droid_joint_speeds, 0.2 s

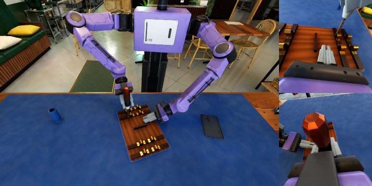R joints 106 53 40 123 -20 44 -80, 535 -148 123, 78 37 -51, 43 -90 0, 35. L joints 84 18 46 77 61 -26 38, 542 -48 21, 22 -86 -46, -97 -25 0, 4. Torso joints 749. Base. Camera 989 -58 634, -74 -5 -68, -9 100 2

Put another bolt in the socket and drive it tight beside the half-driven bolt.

[0.00, 0.00, 0.00, 0.00, 0.00, 0.00, 0.00, 0.72, 0.00, 0.00, 0.00, 0.00, 0.00, 0.00, 0.00, 0.85, 0.000, 0.000, 0.000, 0.00]
